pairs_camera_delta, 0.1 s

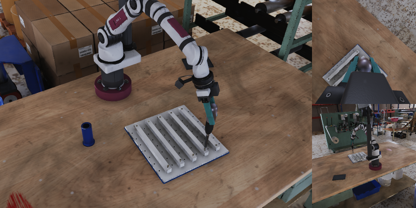R 196 45 1133, 29 79 54, -32 61 -72, 34. Camera 968, 3 -76 -65

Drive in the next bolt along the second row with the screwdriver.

position x=-1 y=+4 z=+4 grip=-34
